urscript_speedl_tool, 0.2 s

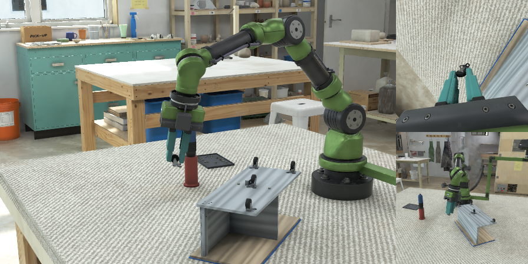R -58 357 1270, -18 98 7, 98 17 13, 19. Camera 540, 0 23 97, 100 2 0

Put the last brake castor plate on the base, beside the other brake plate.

speedl(in_tool([-0.208, 0.047, -0.084, -0.01, -0.15, -1.01]), a=5)
rq_move(220)
